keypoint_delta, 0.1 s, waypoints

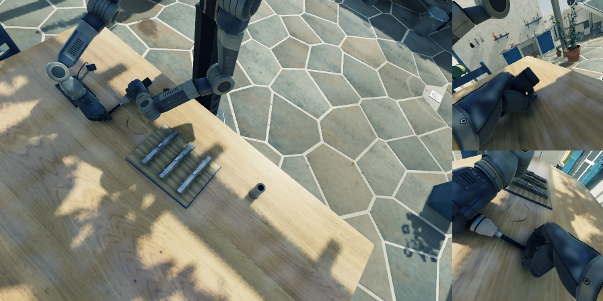R -361 911 556, 18 97 15, 67 -1 -74, 0, tips 18 39 106, 20 52 108, 6 45 63, -10 43 56, -22 41 51. L -243 914 713, -8 86 50, 62 44 -65, 0, tips 36 -63 102, 20 -35 71, 5 -34 71, -9 -29 67, -21 -28 65. Base. Camera 907, 15 89 42, 99 -17 0

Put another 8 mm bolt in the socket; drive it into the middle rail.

R502500501500500501500500502t501505498i500495497m500500500r500500500l501500501 L500498500501501500500501500t498498499i501491486m500490487r499488486l499488480 B500501500
